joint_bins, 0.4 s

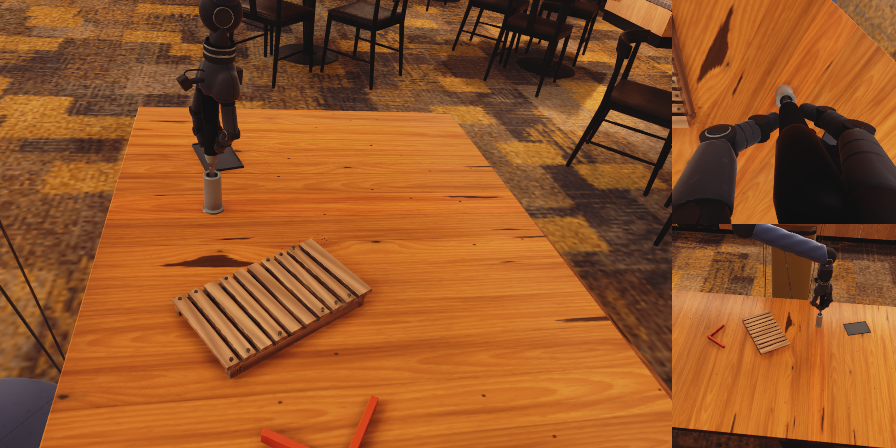R joints 85 -1 -112 96 -68 -5 67, 579 209 169, -6 1 -100, -48 87 4, 10, tips 0 -15 174, 15 28 179, -15 7 173. Torso joints 907. Base. Camera 592 -812 708, 20 79 -58, 98 -18 10

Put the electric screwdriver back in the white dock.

122 126 122 121 134 124 123 0 128 127 129 128 130 129 128 128 128 128 128 128 128
